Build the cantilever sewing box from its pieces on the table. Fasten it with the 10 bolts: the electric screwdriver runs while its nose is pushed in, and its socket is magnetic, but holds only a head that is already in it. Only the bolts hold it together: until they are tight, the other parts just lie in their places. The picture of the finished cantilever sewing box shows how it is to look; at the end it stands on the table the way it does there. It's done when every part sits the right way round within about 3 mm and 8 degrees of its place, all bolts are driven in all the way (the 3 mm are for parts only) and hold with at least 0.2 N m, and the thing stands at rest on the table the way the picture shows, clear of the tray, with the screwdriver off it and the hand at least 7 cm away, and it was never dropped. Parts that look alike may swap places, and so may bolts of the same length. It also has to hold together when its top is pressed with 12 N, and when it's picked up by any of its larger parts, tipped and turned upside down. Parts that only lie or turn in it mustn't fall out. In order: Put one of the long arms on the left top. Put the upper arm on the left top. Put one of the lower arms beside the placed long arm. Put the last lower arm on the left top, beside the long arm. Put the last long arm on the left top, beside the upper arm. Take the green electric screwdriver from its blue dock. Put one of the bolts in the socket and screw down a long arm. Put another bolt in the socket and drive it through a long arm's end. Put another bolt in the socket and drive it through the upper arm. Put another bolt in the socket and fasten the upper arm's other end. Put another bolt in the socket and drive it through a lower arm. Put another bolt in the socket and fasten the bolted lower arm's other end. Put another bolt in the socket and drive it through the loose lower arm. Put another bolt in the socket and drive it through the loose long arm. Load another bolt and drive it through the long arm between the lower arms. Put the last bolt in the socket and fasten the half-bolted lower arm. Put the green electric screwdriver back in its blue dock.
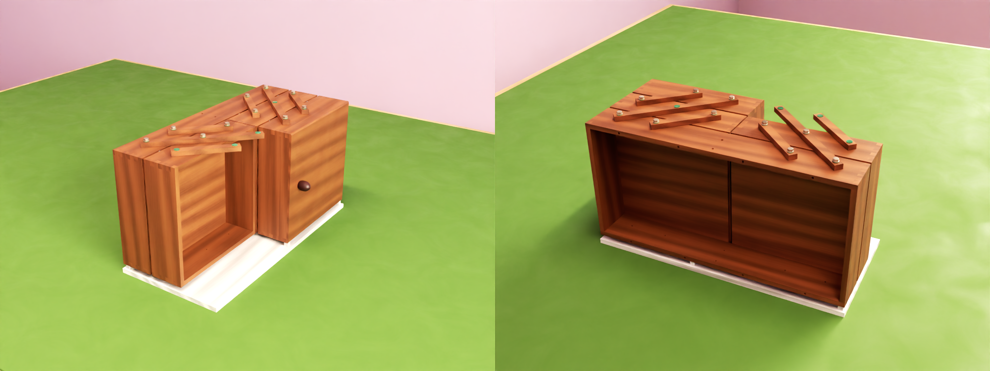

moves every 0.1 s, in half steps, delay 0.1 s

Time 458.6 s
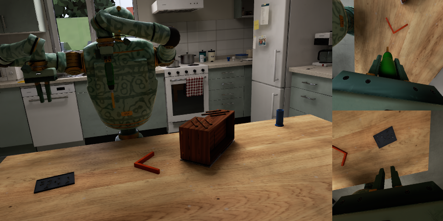C516 R373555499502600504401502484017e315508540 L440538505502600499518499402034e503500536

E560500
hold
hold
hold
hold
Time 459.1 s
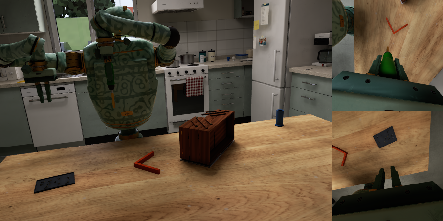C516 R373555499502600504401502484017e315508540 L440538505502600499518499402034e503500536

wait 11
R500500500500500500540
R502518494500500500540
R505542484500500500540
R506568472500498500540
R505584464500498500540
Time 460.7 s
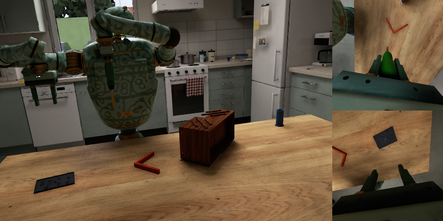C516 R374559498502600504401502484059e315510539 L440538505502600499518499402034e503500536

R504592461499498502519
R506594462
R507592463
R506592462
R505588459498498499500
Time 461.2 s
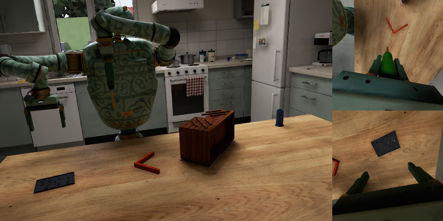C516 R375583488500600505401501483109e320518532 L440538505502600499518499402034e503500536

R505586459
R506576462497498500500e530526473
R505562469
R503538482
hold
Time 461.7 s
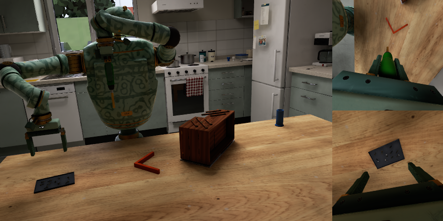C516 R376604478500600505402501482109e327525525 L440538505502600499518499402034e503500536

hold
hold
R500498500
hold
hold
hold
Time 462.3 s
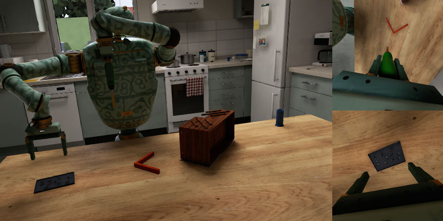C516 R377606477500600504402501482109e328526524 L440538505502600499518499402034e503500536

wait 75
R502500501500500500460
R506506499500506500460
R511516498500514500460
R516532495500522500460
R523544492500528500460
R524562491500528500485
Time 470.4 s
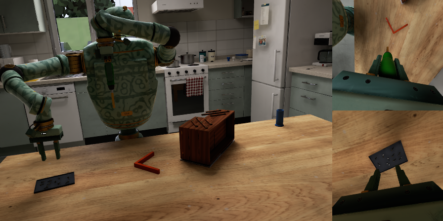C516 R379609477501600504400501490031e330529523 L440538505502600499518499402034e503500536

R520574493498526499500
R514570495498518499500
R507554500
R503530502
hold
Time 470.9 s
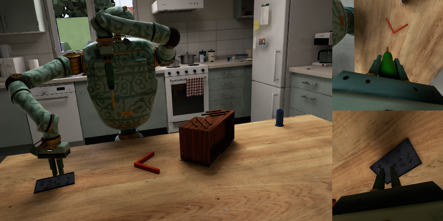C516 R383626475502600504400501509016e337538520 L440538505502600499518499402034e503500536

hold
hold
hold
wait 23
R500500500500500500493
R497514500500496500500
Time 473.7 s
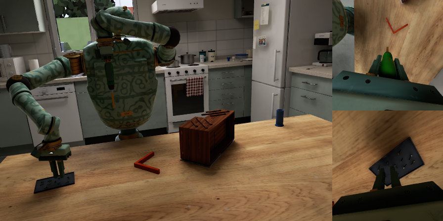C516 R383627475502600503400501509013e337539520 L440538505502600499518499402034e503500536

R496528502500492500500
R496530502
R497520500
R499512502
R502508501
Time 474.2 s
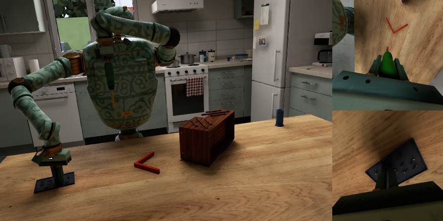C516 R382633475502600504400501505007e339542520 L440538505502600499518499402034e503500536

R502504501
hold
R500502500500498500500
R500502500500498500493
hold
hold
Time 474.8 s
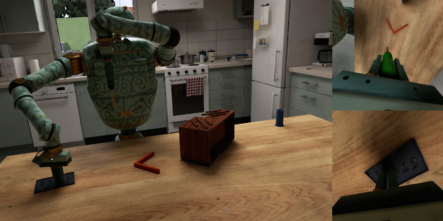C516 R383634475502600503400502505002e339543520 L440538505502600499518499402034e503500536

hold
hold
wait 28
R500488503500498500500
R502464504501494496500
R510444507501486488500
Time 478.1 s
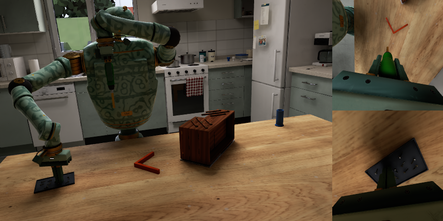C516 R383632475502600503400502503002e339542520 L440538505502600499518499402034e503500536

R519440514503478482500
R527448517502474477500
R530460520502472474500
R530468520502470474500
R529472519499470474500
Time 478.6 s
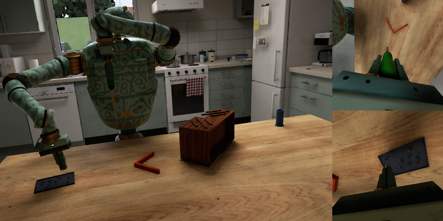C516 R389619479519598507404520482002e332537523 L440538505502600499518499402034e503500536

R531472518497470473500
R530472520496472472500
R530472520495472474500
R530472520493472472500
R531472518493472472500
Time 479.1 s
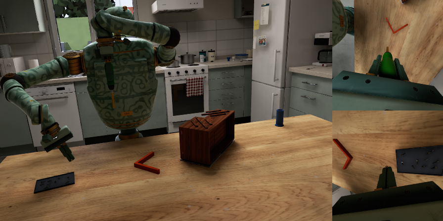C516 R396613483539592512419540458002e327538527 L440538505502600499518499402034e503500536

R530472520491474471500
R530472520490474473500
R530472520489476472500
R530472517489476472500
R527472517487476470500
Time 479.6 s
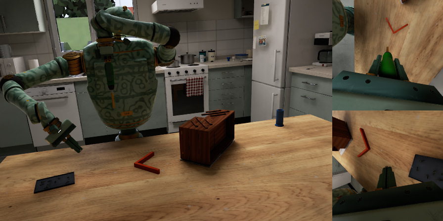C516 R405606488557581515443553437002e324540530 L440538505502600499518499402034e503500536

R530470517487478470500
R530470520486478472500
R530470520484480471500
R529468519483480470500
R527468520483482470500
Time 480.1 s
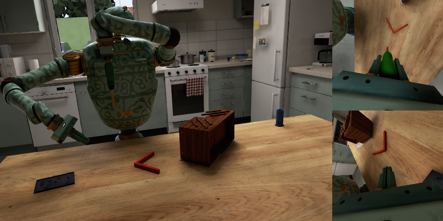C516 R412598492573566519471554421002e322543533 L440538505502600499518499402034e503500536

R527468520480482470500
R527468520480484470500
R529468519480484470500
R529468519480486470500e500514507
R527468520478486469500
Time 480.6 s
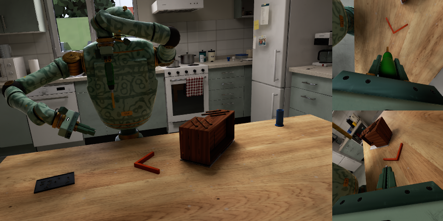C516 R420590497585548521498543410002e321547536 L440538505502600499518499402034e503500536

R526468519478488469500
R526468519478490469500
R529468519477492471500
R530468520475492469500
R539468521477494471500
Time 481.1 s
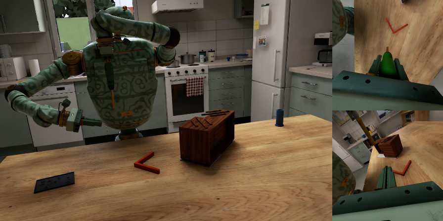C516 R427582501593528522516522404002e321552538 L440538505502600499518499402034e503500536

R552466521478494469500
R557468520482496474500
R554478515489498484500
R540486510495500494500
hold
